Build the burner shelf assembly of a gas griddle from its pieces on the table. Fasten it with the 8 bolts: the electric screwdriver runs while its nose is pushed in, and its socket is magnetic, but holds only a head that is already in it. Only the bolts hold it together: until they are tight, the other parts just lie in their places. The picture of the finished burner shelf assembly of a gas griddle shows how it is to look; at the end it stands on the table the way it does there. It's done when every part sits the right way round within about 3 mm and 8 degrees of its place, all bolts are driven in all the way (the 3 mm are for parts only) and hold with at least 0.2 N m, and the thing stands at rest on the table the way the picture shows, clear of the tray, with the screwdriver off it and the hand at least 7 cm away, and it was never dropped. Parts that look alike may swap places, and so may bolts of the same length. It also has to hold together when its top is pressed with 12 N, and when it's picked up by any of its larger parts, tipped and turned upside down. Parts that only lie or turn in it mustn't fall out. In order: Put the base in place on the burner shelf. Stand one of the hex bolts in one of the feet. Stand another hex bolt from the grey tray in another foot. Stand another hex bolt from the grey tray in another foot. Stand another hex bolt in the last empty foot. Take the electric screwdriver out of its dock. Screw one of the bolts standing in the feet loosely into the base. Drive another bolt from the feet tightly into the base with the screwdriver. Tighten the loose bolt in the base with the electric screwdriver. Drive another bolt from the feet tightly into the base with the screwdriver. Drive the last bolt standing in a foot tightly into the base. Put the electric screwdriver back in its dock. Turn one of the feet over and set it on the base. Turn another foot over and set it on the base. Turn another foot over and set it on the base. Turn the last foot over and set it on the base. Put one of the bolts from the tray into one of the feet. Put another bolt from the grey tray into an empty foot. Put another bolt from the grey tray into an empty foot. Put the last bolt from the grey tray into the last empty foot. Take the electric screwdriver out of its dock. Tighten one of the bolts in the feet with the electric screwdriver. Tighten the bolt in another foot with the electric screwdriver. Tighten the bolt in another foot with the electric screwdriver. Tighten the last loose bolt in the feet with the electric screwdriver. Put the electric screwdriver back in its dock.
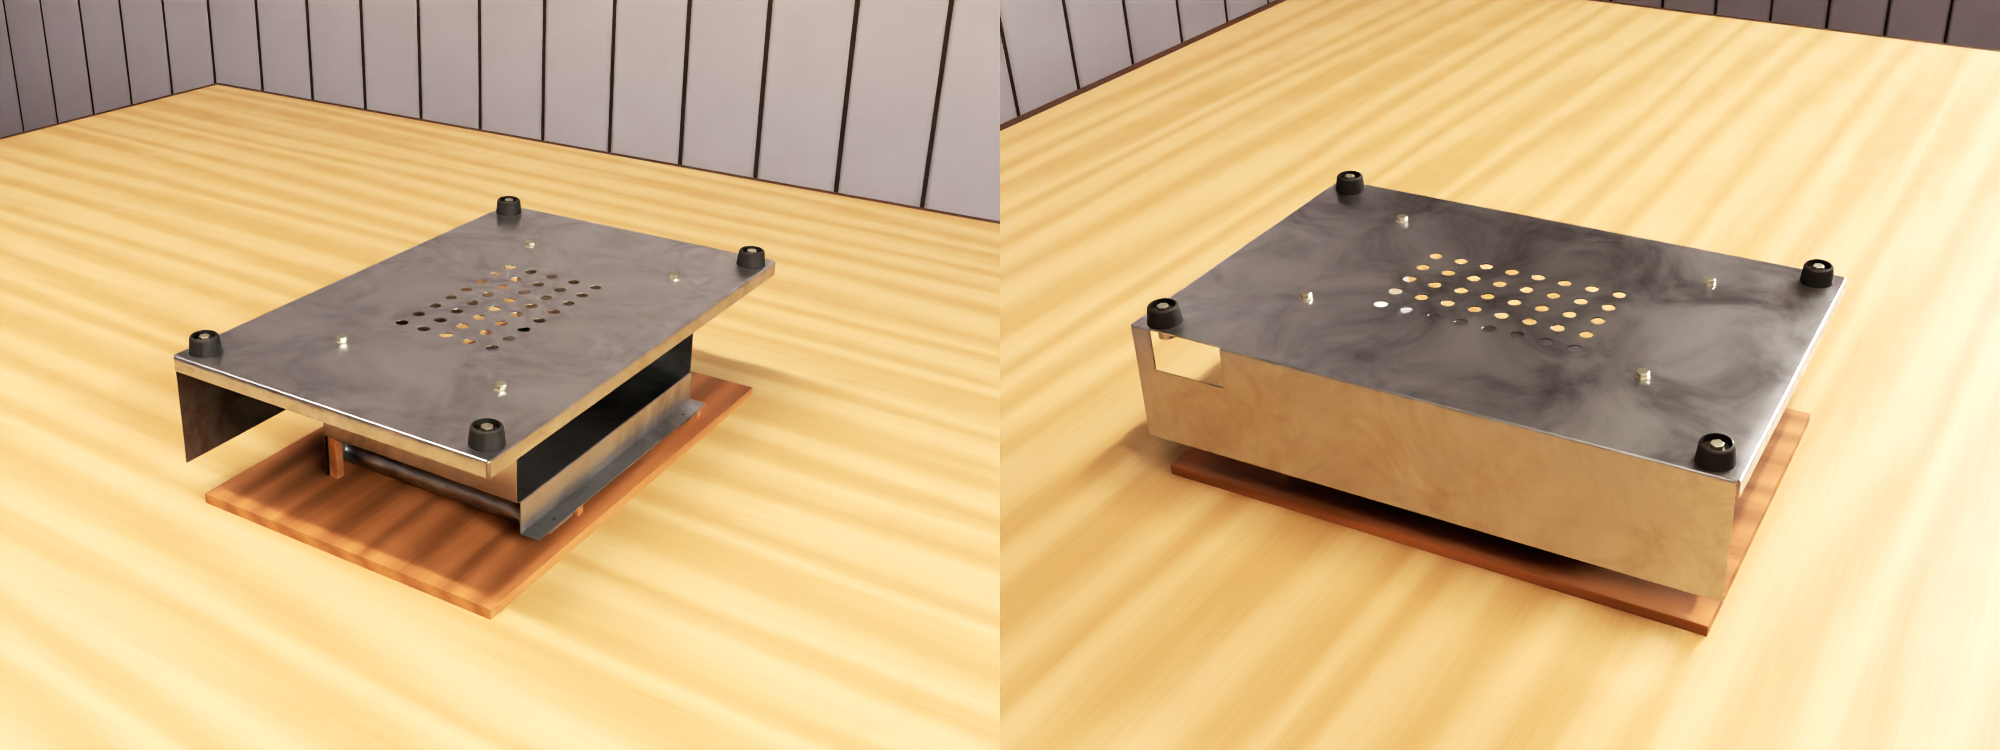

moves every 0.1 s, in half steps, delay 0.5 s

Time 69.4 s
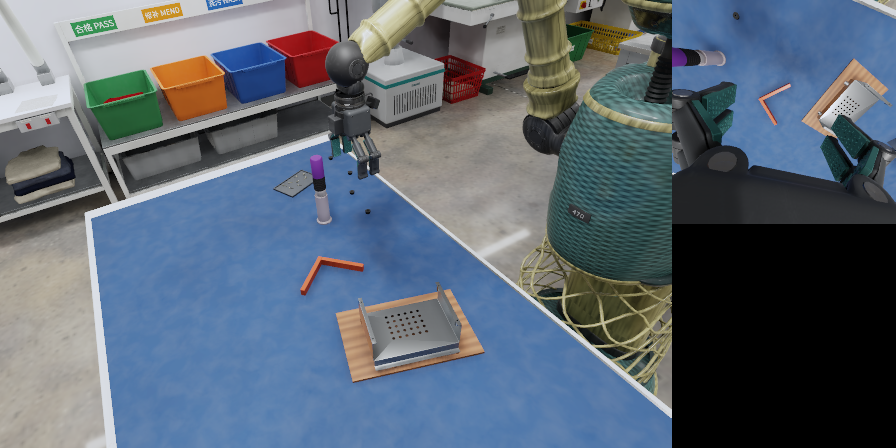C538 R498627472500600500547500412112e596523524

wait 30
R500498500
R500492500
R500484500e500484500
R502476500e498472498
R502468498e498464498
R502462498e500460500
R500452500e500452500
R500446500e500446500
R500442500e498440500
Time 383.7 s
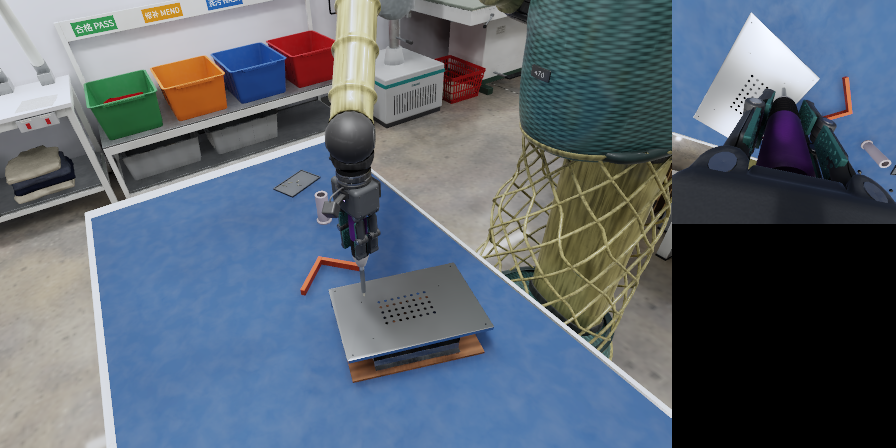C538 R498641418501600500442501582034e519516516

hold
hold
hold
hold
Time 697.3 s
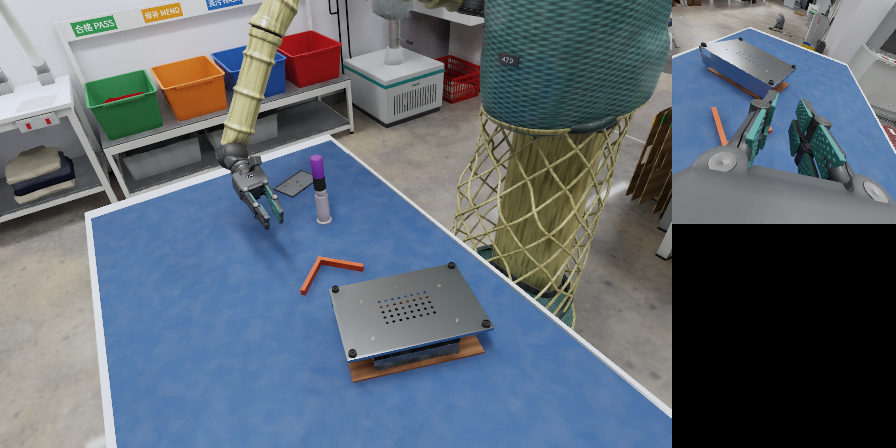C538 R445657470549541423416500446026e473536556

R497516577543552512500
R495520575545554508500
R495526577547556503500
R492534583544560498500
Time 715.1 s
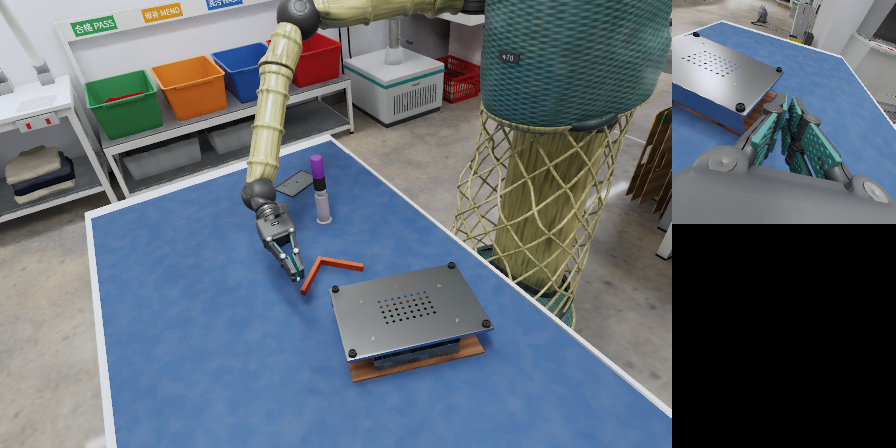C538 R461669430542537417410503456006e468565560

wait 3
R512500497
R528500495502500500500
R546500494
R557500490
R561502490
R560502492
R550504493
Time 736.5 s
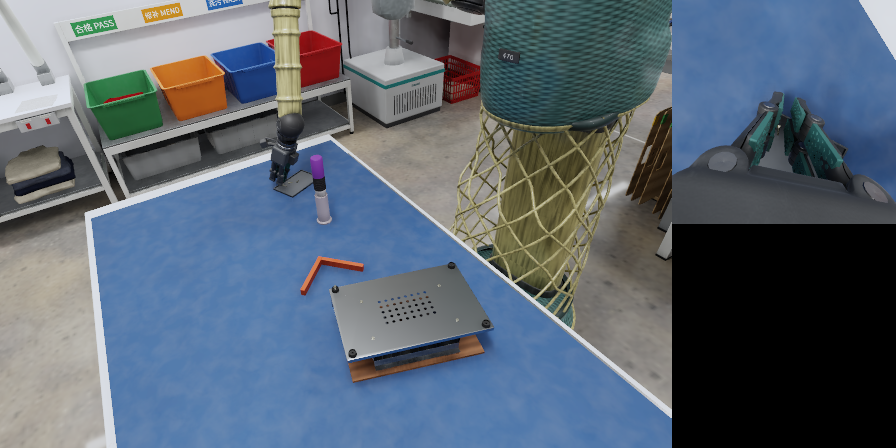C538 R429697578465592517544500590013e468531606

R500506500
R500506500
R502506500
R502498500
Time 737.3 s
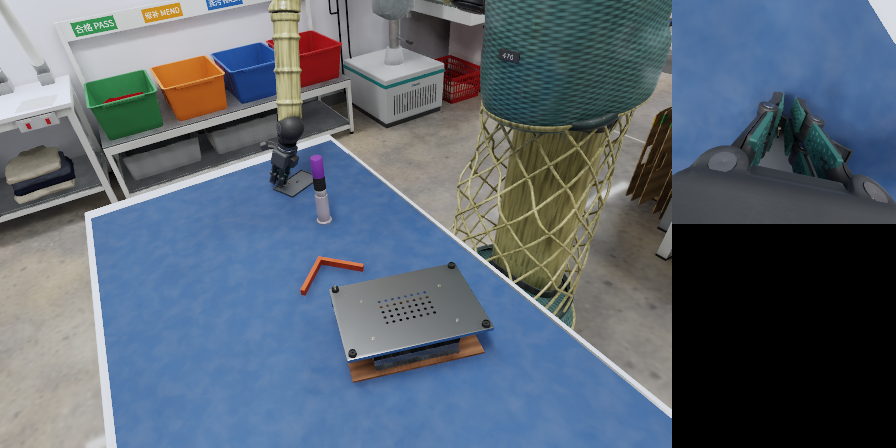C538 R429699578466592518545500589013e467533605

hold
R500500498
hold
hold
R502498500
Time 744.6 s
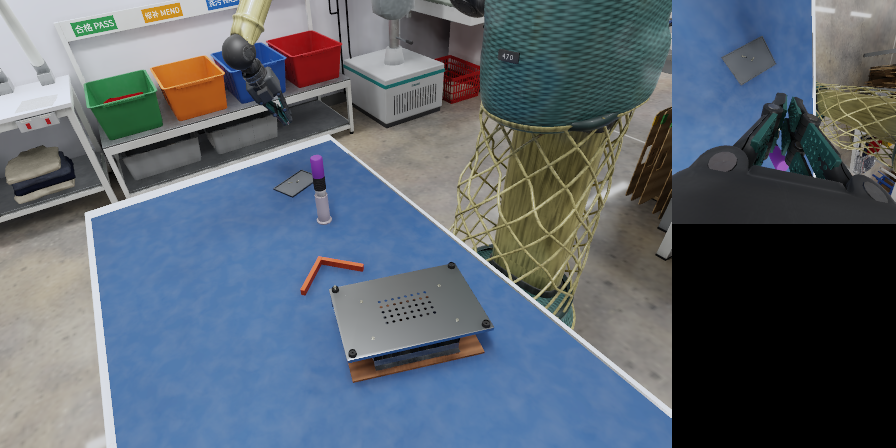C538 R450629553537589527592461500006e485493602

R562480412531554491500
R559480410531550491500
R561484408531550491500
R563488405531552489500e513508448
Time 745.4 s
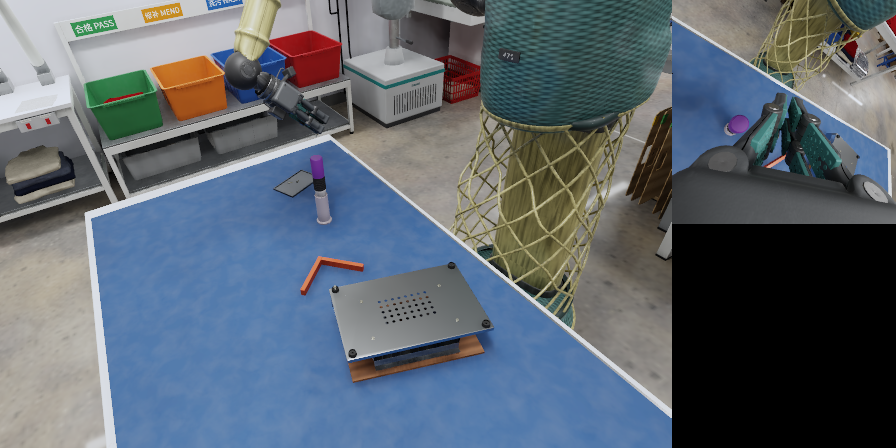C538 R478620515569570517549471418006e490491568

R559498406520550480500
R559500406518552476500
R559502406511554473500
R559502404503554472500
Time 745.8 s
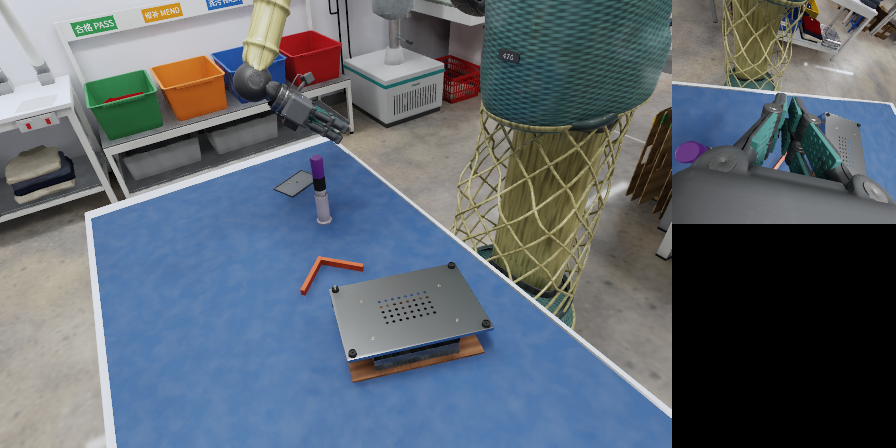C538 R490618495579562505514490401006e493492556

R559502406495554470500
R561504410489552469500
R558520418483546474500
R553542424482540478500e443598516
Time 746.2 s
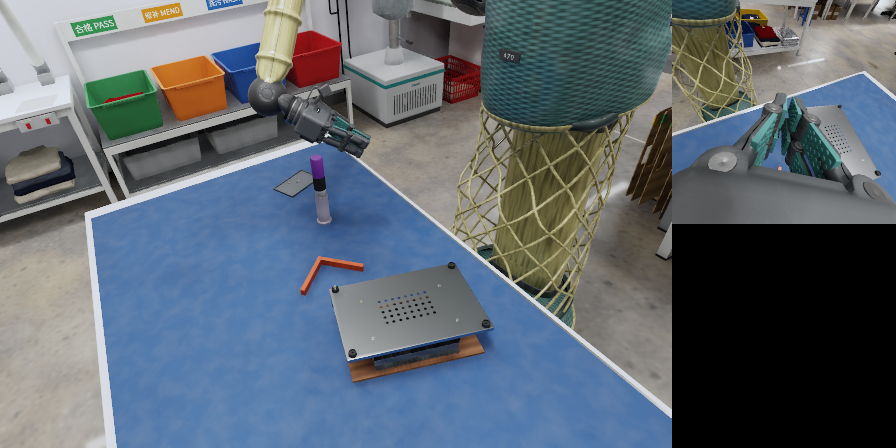C538 R505618472585549481473510404006e493497548

R542566440482532484500
R530588459485524489500
R516602478489518493500
R505606493e477608486
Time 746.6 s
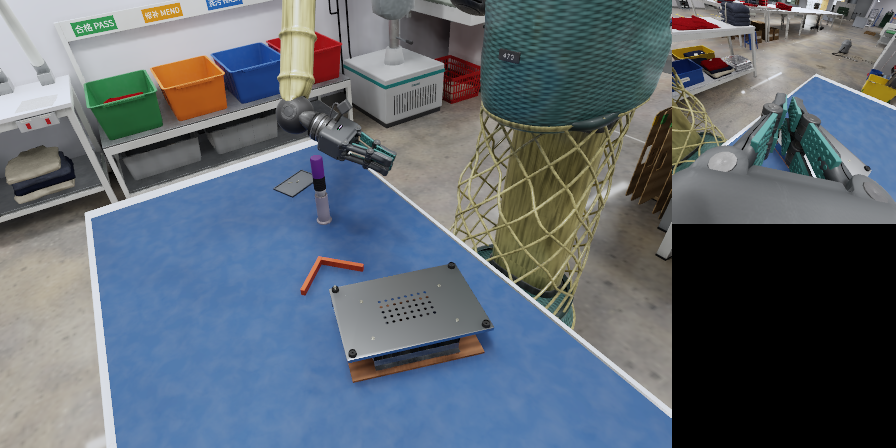C538 R516618454582531452445515418006e487504552

R502606498498506498500
R504604498e496588476
R506594497
R508580495
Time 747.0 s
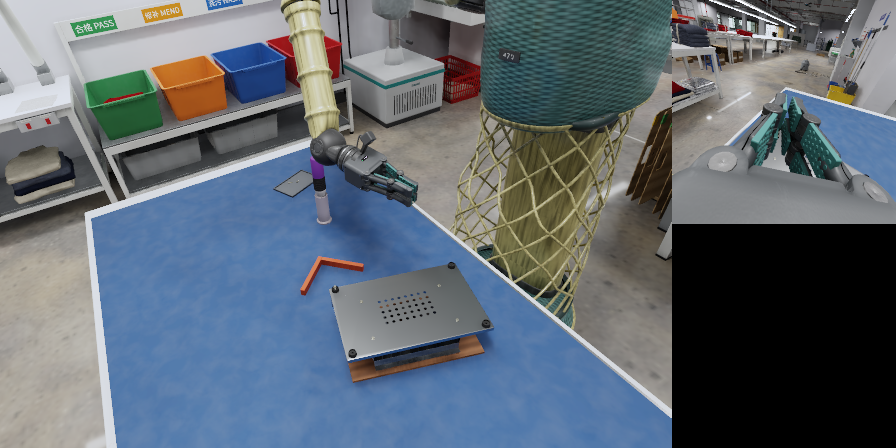C538 R526632441571514431430513430006e476527553

R507560493
R507544493
R505524493
R504510498
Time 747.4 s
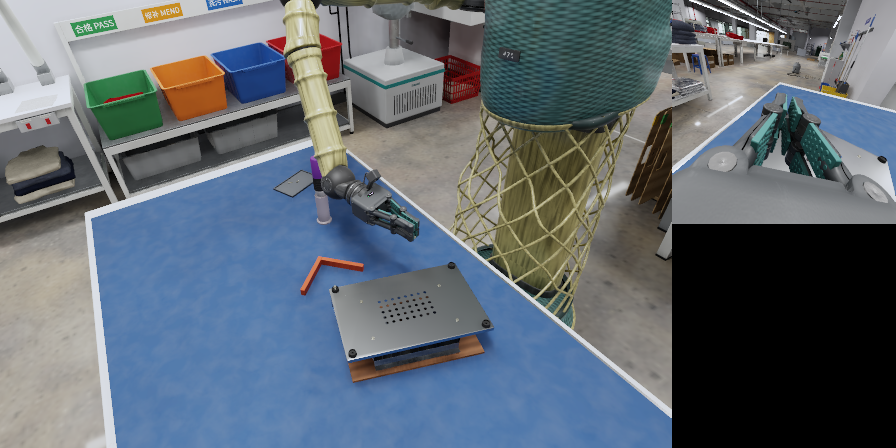C538 R527654439568511428427513433006e473549549

hold
hold
hold
hold
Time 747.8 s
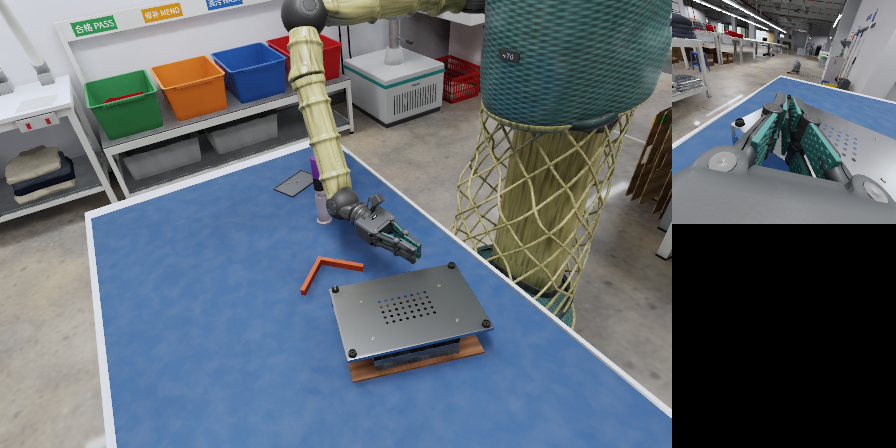C538 R528668438568511427427513433006e474562545

hold
Re495508511
R502500500e485526536
Re479540552
Re479546556
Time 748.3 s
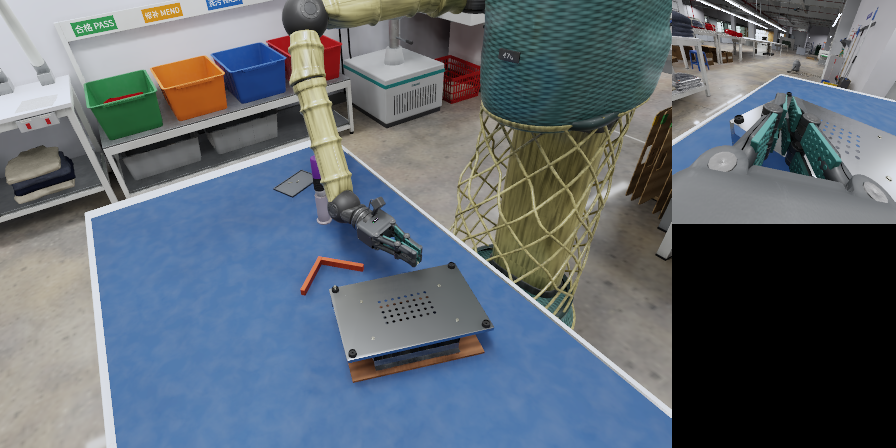C538 R528669438568511427426513434006e474563544

R498494500e483542554
Re487544552
Re493544547
hold
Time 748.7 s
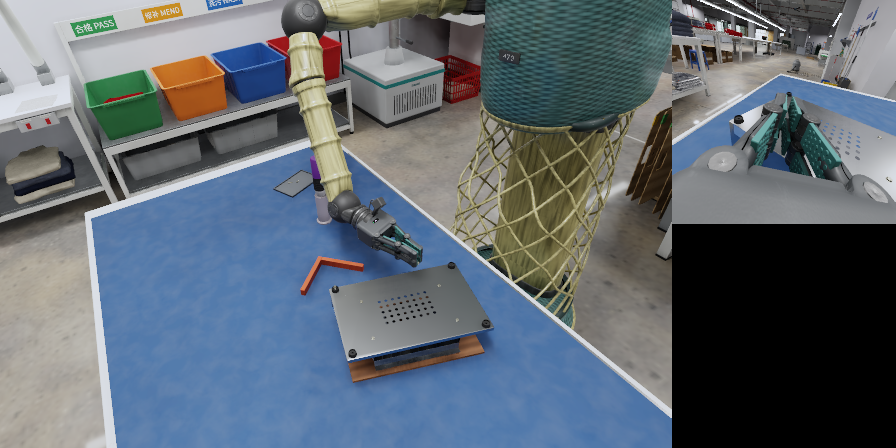C538 R529670438568512427426513434006e472565548

Re503510510
hold
hold
hold
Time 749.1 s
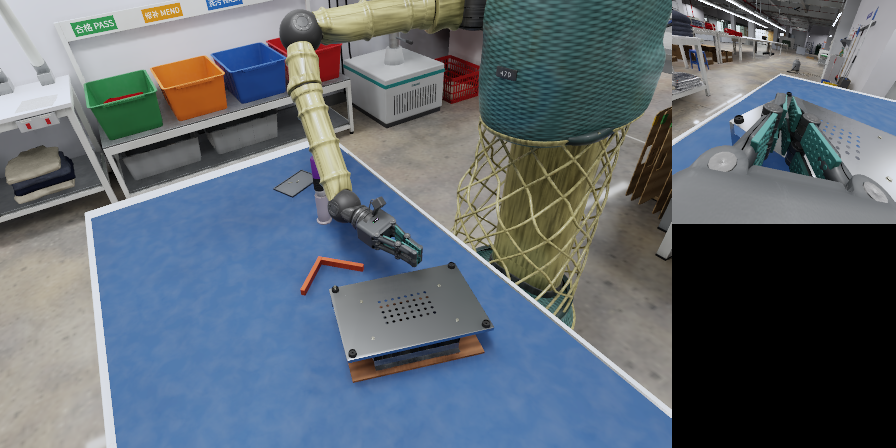C538 R529669438568512427426513434006e468575559

hold
hold
hold
R500500500
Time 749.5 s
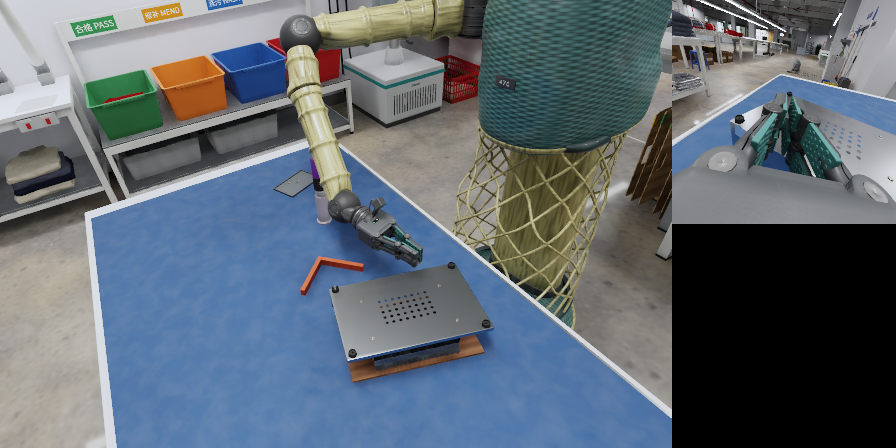C538 R529669438568511427426513434006e467579563

hold
hold
hold
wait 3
R512500501
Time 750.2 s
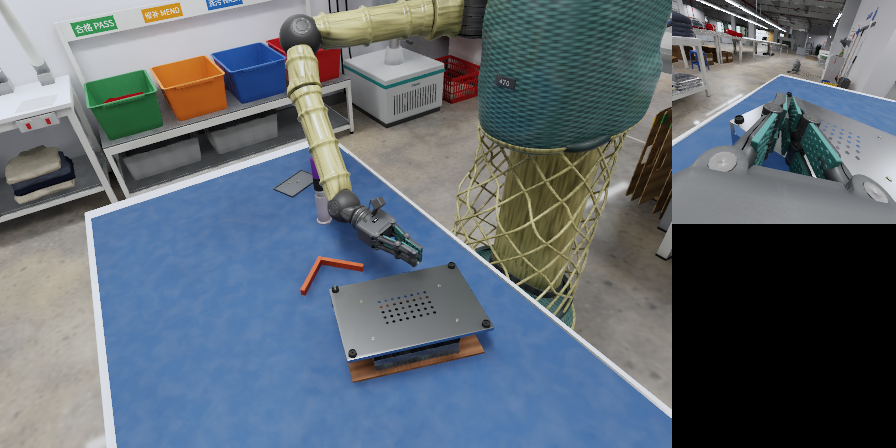C538 R528669438568511427426513434006e467579563

R526500503
R543502508
R553502511
R561502510
R559502508
R551504507
R541504506
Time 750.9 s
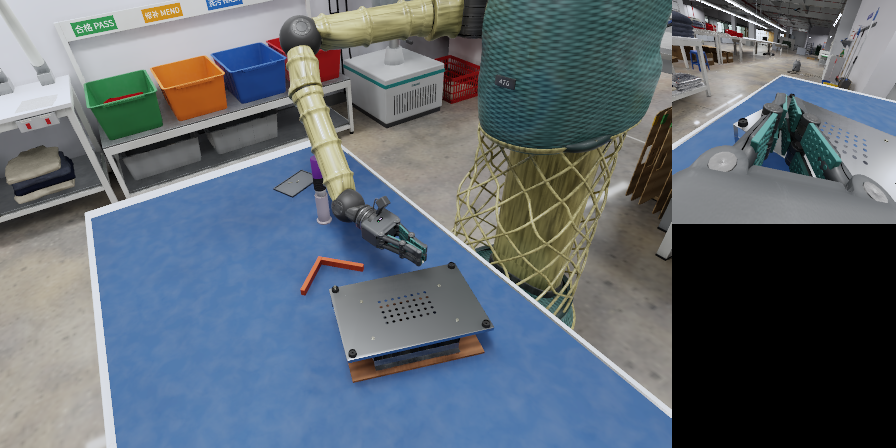C538 R532669438568511427426513434006e467579563

R526508503
R514514503
R506512499
hold
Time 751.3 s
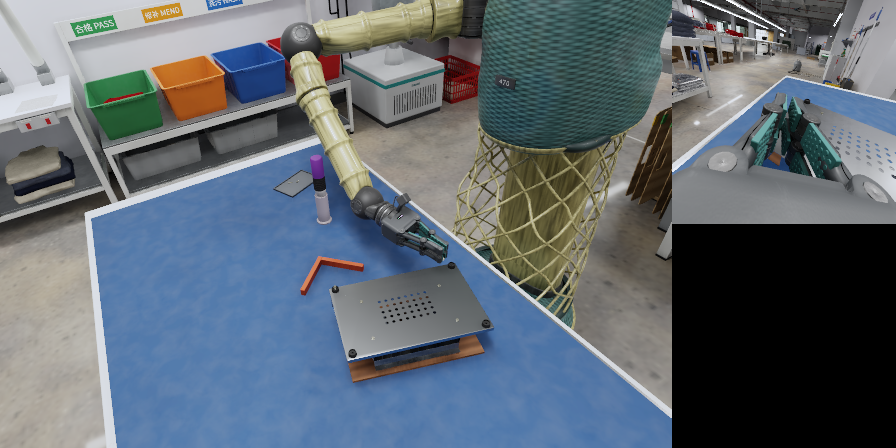C538 R545670440568511427426513434006e467584564

hold
hold
hold
hold
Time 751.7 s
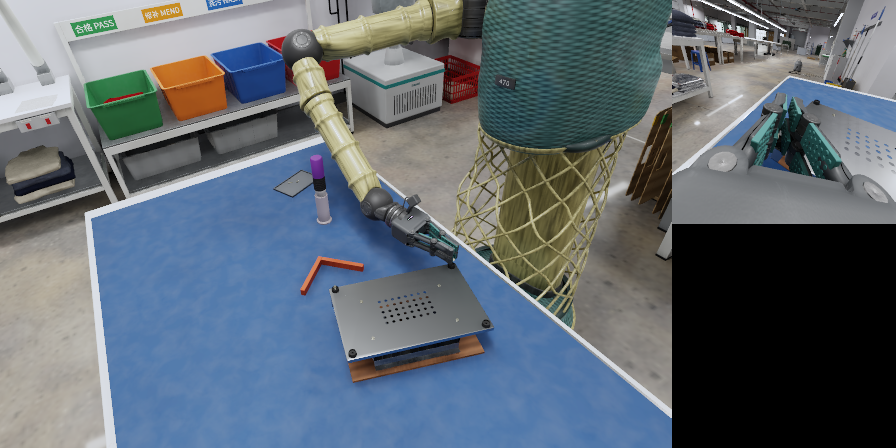C538 R550672441568511427426513434006e467588565

hold
R500502500
R498504500
R498506500
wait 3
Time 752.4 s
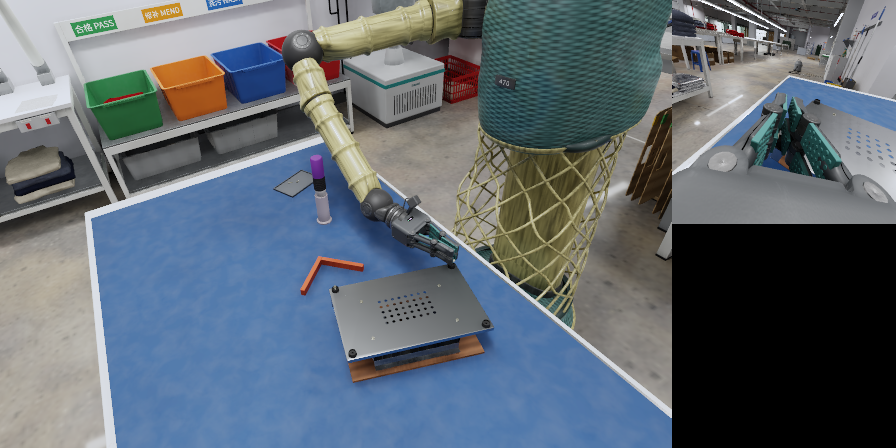C538 R550672441568511427426513434006e467589564

hold
hold
hold
hold
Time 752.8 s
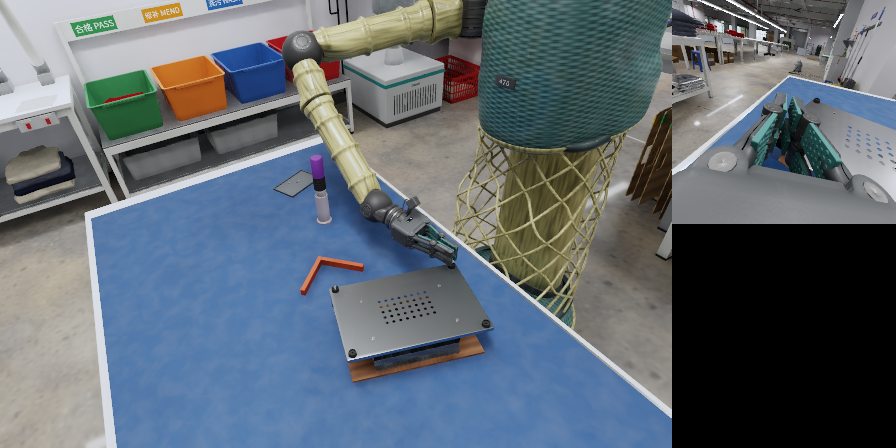C538 R549673441568511427426513434006e467589564

R502502500
R504502500
hold
R502502498
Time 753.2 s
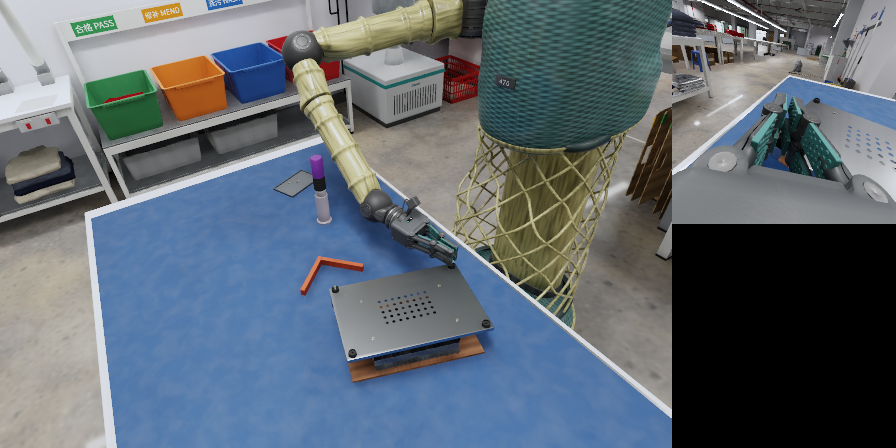C538 R549673441568511427426513434006e467589564

R502502498
R504500500
R502500500
R498500500
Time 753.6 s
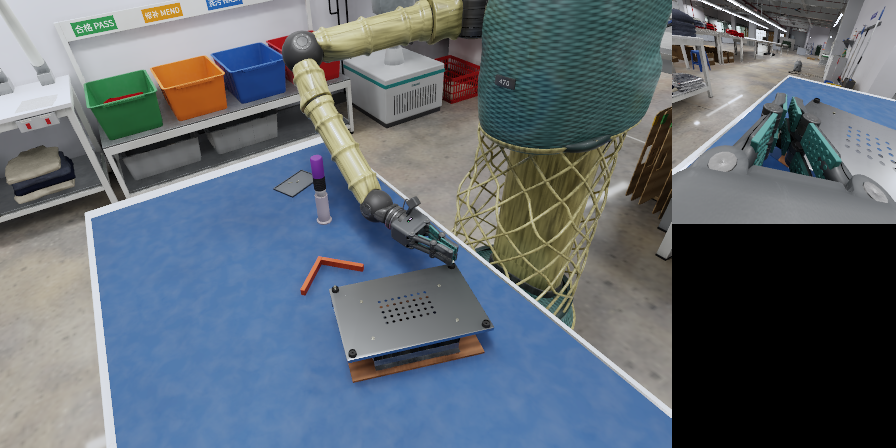C538 R549673441568511427426513434006e467589564

hold
R500502502
R500502502
R500502500
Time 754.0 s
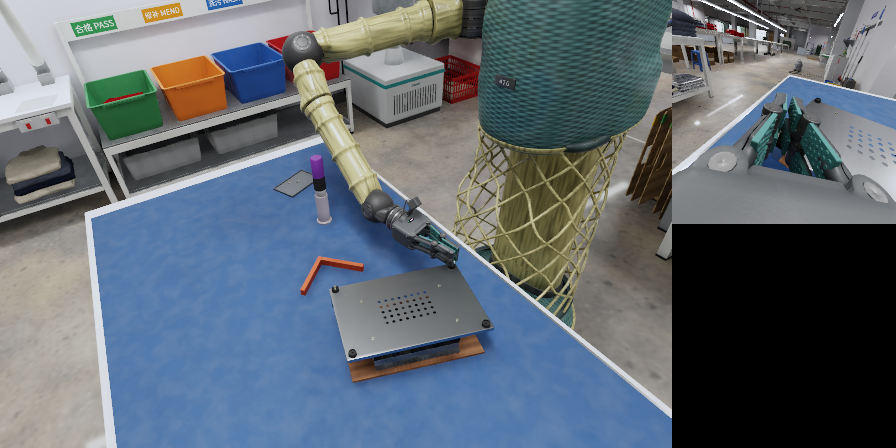C538 R550673441568511427426513434006e467590564

hold
hold
hold
hold
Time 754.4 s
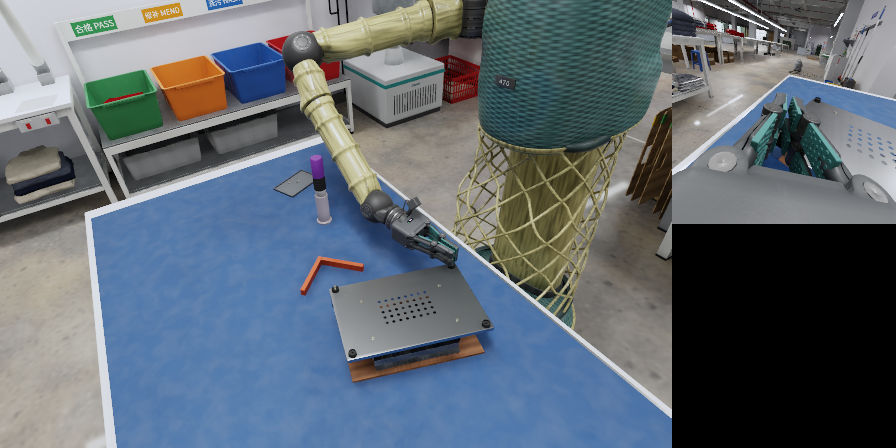C538 R550674441568511427426513434006e467590564

hold
hold
Re496528524
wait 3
R500504500
hold
R500502502
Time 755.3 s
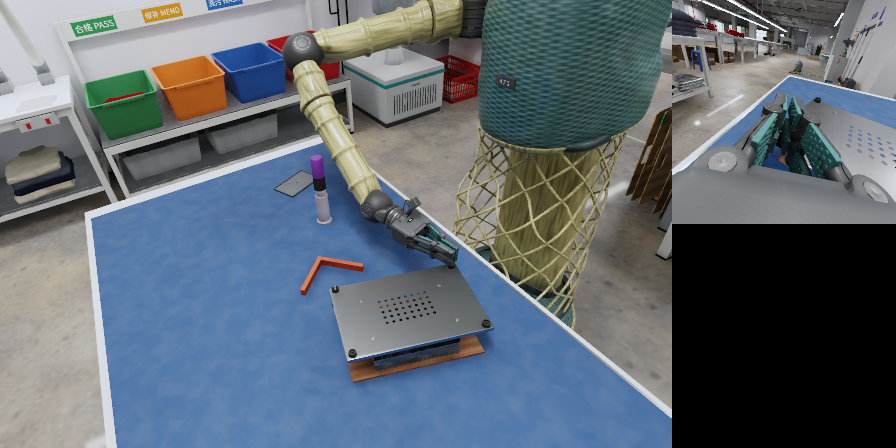C538 R550674441568511427427513433006e467592566

R500502500
hold
hold
hold
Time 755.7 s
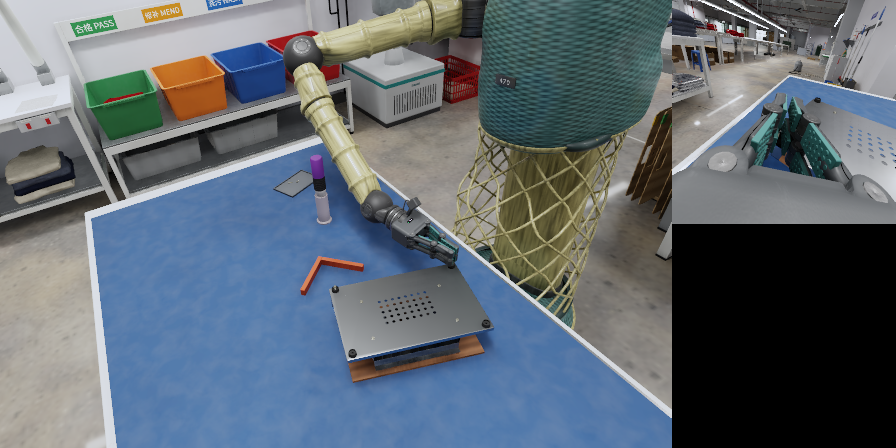C538 R550674441568511427427513433006e467593567

hold
hold
hold
hold
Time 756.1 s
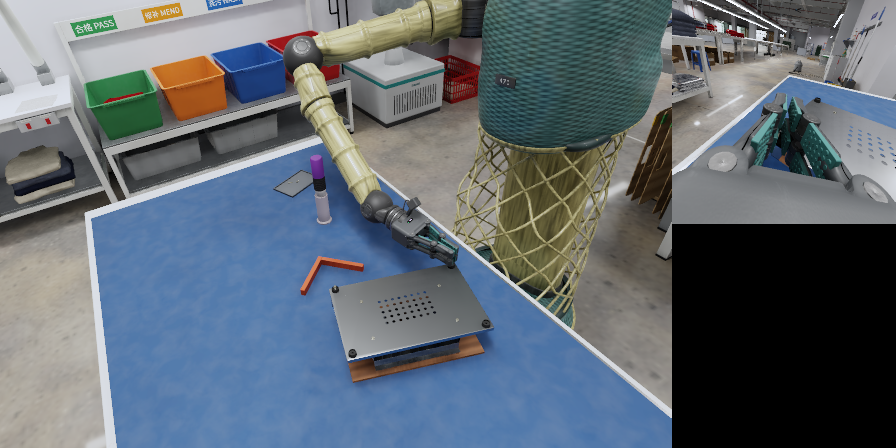C538 R550674441568511427426513433006e467594567

Re498506504
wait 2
R498502500496500496500
R498502502491500493500
R496502504487500489500
R494504505483500486500
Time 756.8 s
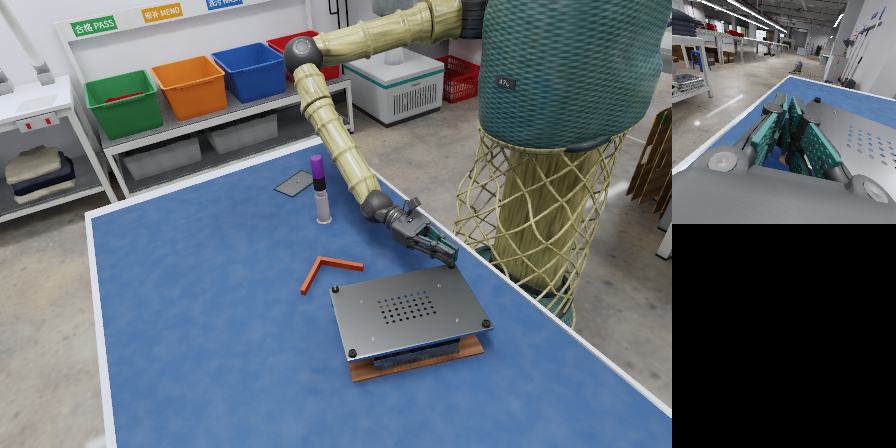C538 R550674441568511427427513433006e467594567

R494504505482498484500
R496504504482500484500
R498504502485500485500
R499516506489500489500
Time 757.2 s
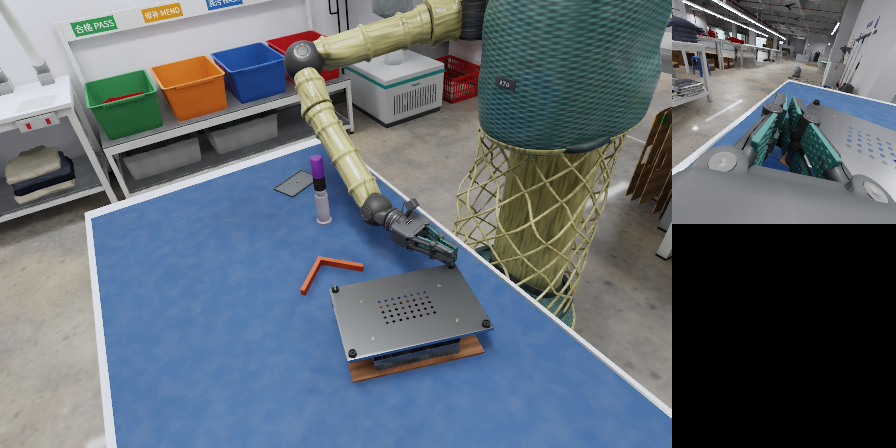C538 R549674441568505427427513433006e467597568

R494496497500500500500
hold
hold
hold
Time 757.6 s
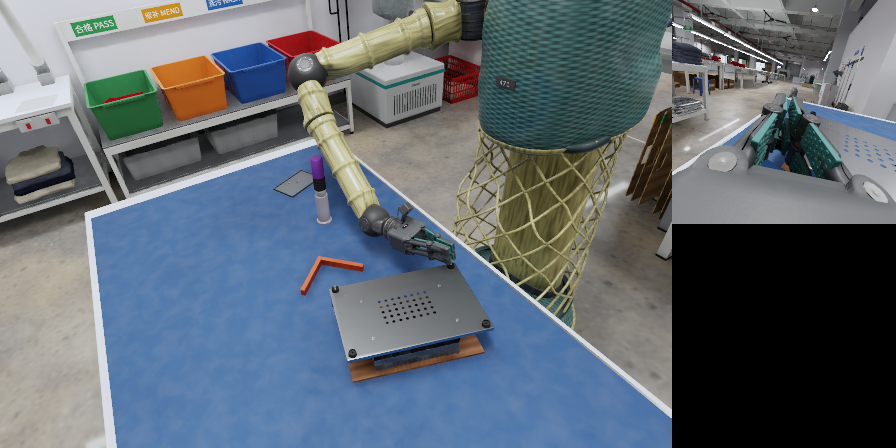C538 R548673442568488428429511431006e468606570

hold
hold
hold
hold
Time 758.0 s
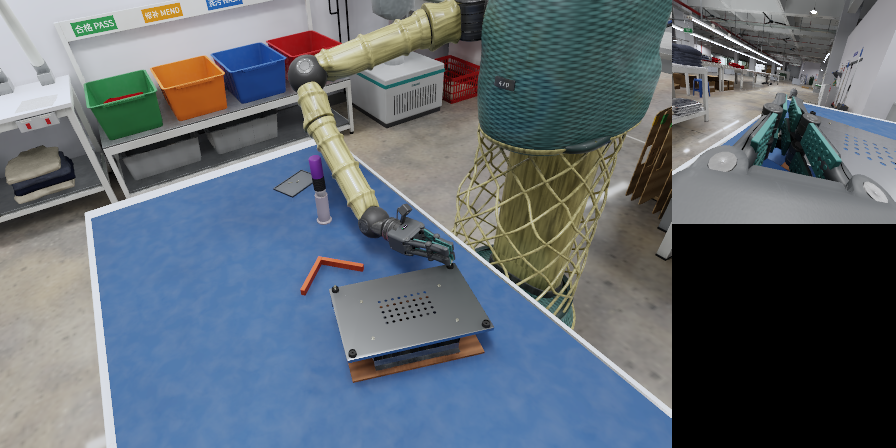C538 R548674442568488428429512431006e468607570

hold
hold
hold
hold
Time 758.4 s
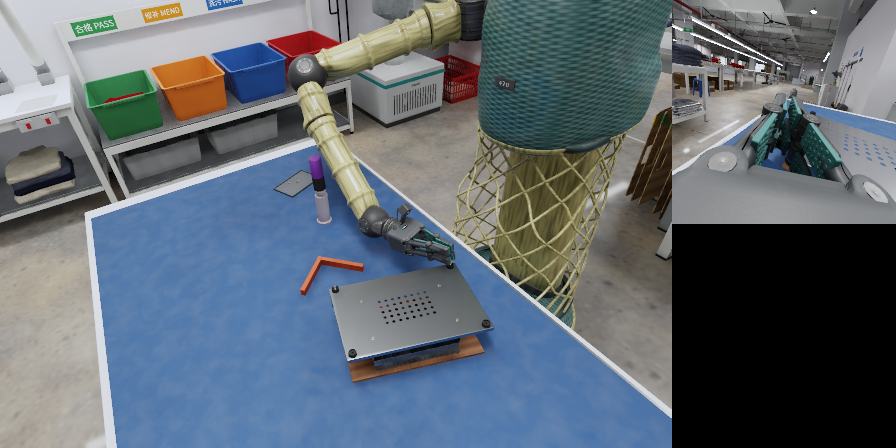C538 R548673442568488428429512431006e468607570

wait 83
R502498500
R502490500
R500476500e500476500
R500460500e502458498
R500450500e502448498
R502452500e502450498
R500456500e502456500
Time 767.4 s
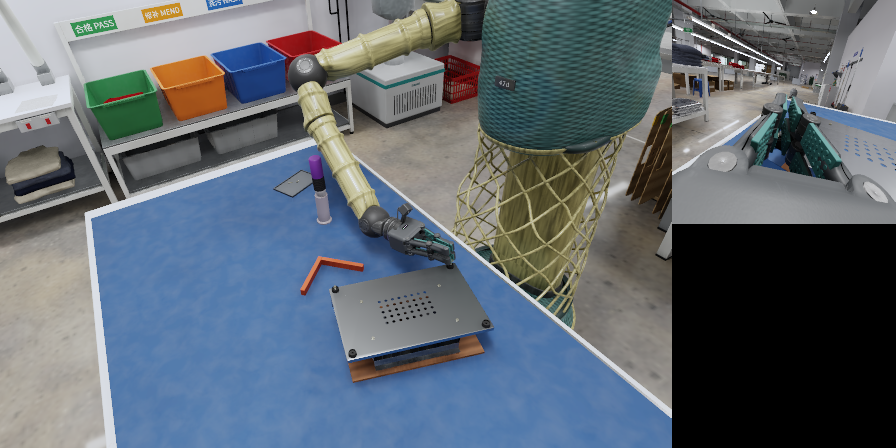C538 R548673442568488428429512431006e468607570

R500468500
hold
hold
hold
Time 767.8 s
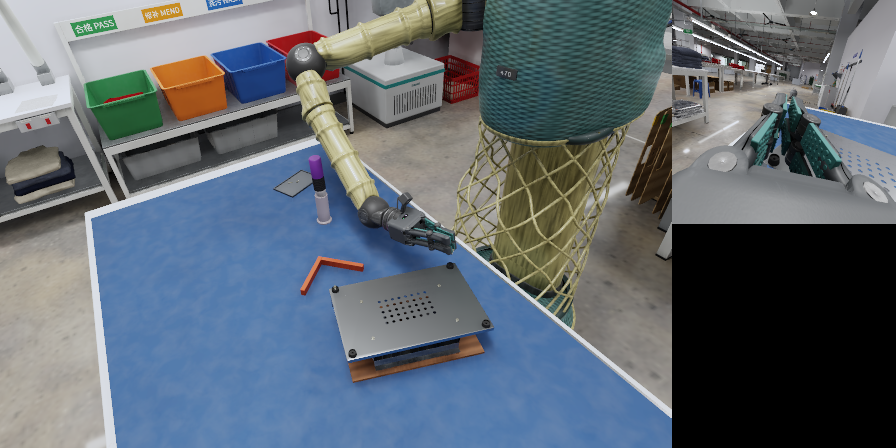C538 R548664442568488428429512431006e468599570

hold
R502498500
hold
hold
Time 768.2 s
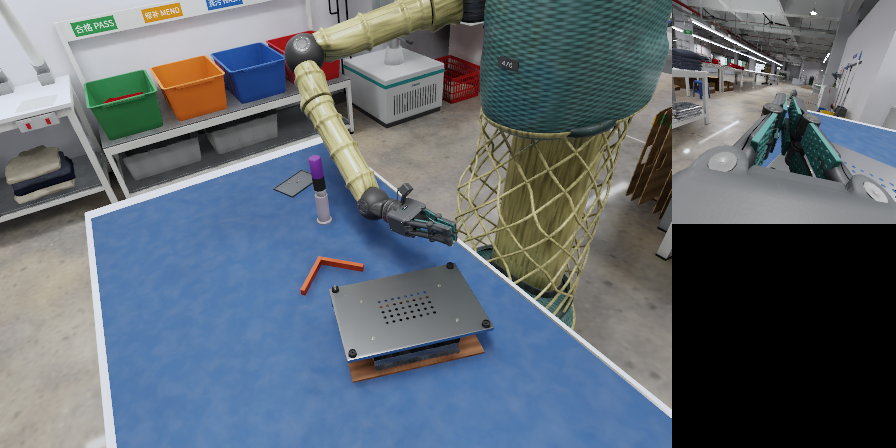C538 R548659442568488428429512431006e467593570

hold
hold
hold
hold
hold
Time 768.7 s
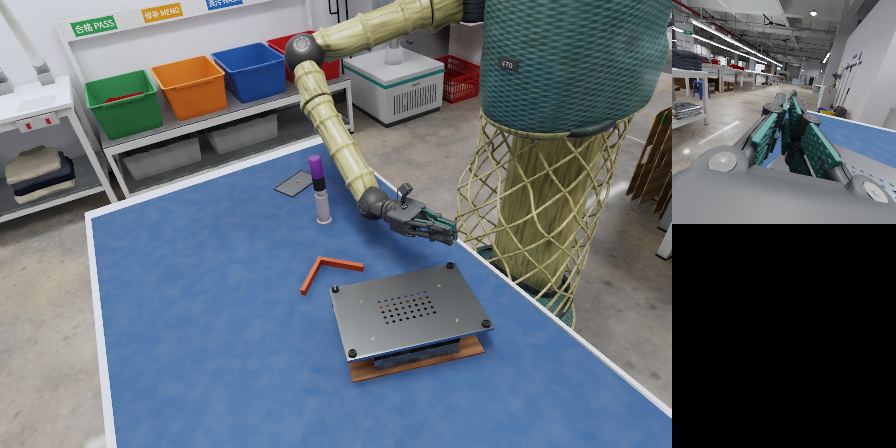C538 R548658442568488428429512431006e467593570

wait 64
R500488500
R500468500
R500446502498502498500
R496428504495508494500
R489430511491520487500
R478442518484532479500
R459464530482542476500
R438486540488546479500
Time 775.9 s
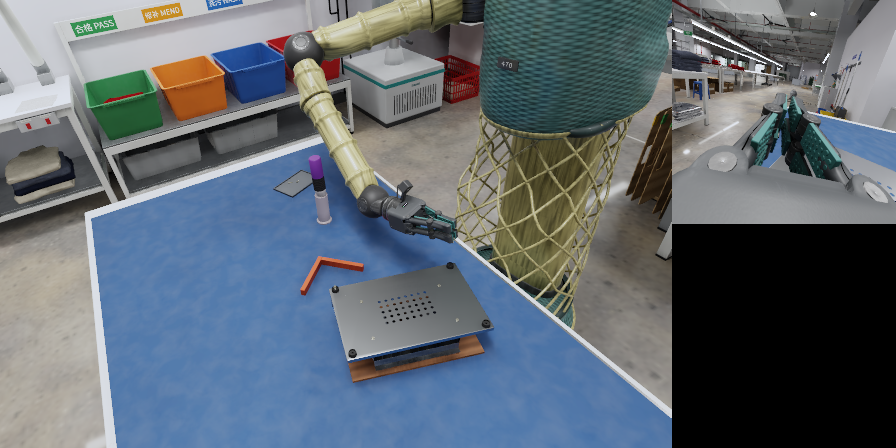C538 R548655442568488428429512431006e467591571

R433514539503544492500
R441540530525536508500
R462552518536524515500
R482548506538512518500
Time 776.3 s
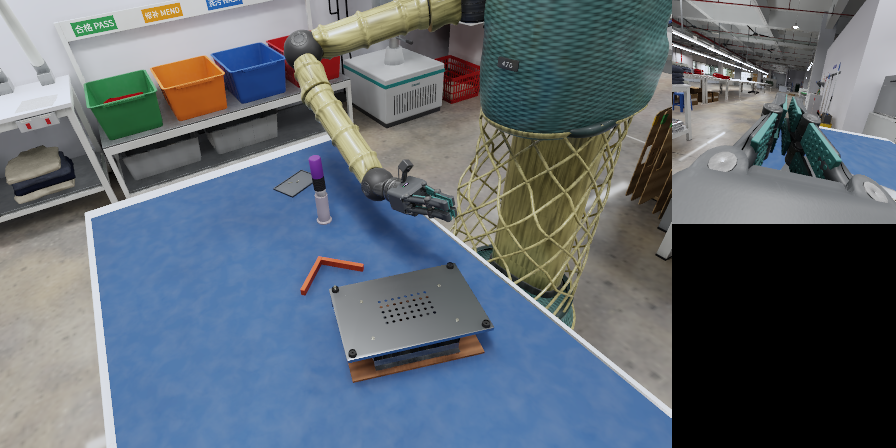C538 R545641444556478420421514440006e466596584

R496544498536506519500
R500556498530502515500
R502572496521500510500
R503572492513500507500
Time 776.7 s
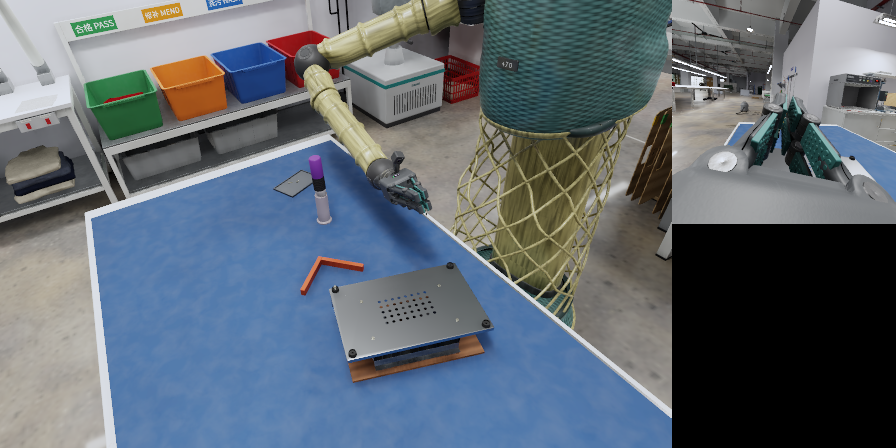C538 R532643452528478406407519468006e469610607

R505560489e508528479
R503542490
R501528492
R502516496
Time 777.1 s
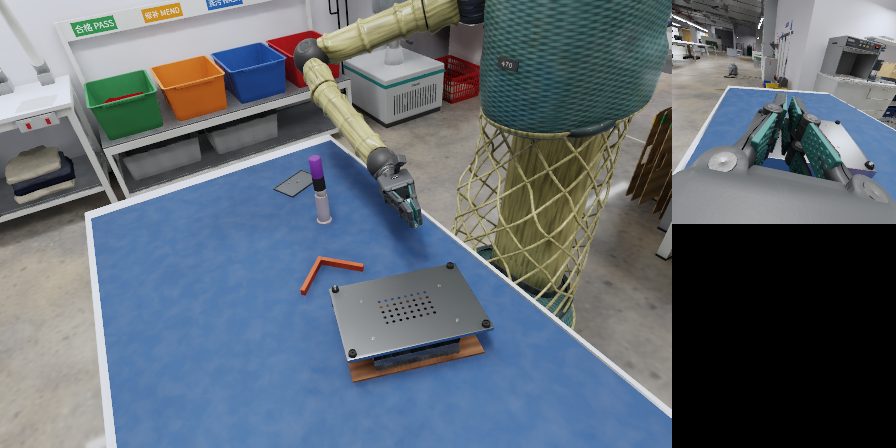C538 R530654452523505403403514478006e468606609

hold
R500500500
hold
hold
